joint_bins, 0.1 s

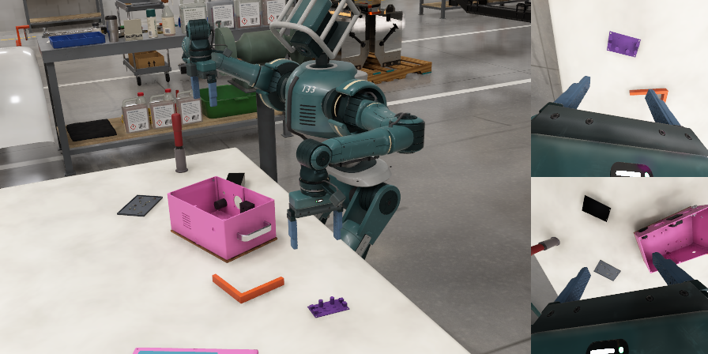R joints 116 27 -78 92 -65 112 -107, 406 -93 357, -1 0 -100, 0 100 0, 110. L joints 108 75 -104 73 -86 94 77, 445 550 158, 0 0 -100, 98 -20 0, 98. Torso joints 304. Base. Camera 1170 1598 833, -46 -81 -38, -86 51 -5

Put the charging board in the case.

128 128 128 128 128 128 128 255 119 126 126 120 130 118 121 227 128 128 128 128
